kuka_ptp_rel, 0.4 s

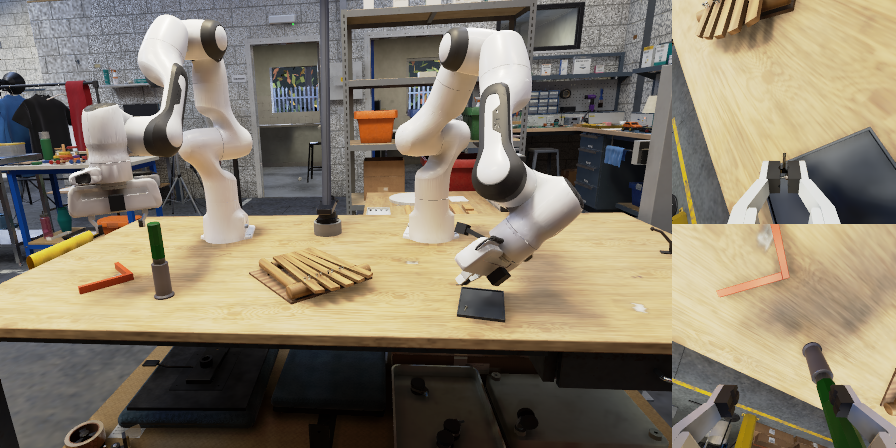R joints 46 2 -55 143 3 36 -46, 521 -441 179, 1 0 -100, -56 83 0, 80. L joints -28 33 15 120 39 56 1, 567 376 62, -14 -68 -72, -74 55 -39, 6. Camera 1460 198 436, -96 -11 -26, -10 99 -4

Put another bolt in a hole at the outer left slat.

L: PTP_REL {A1 -0.51, A2 -3.48, A3 5.57, A4 5.60, A5 -1.56, A6 -4.39, A7 -23.22}
L: GRIP(0.0)
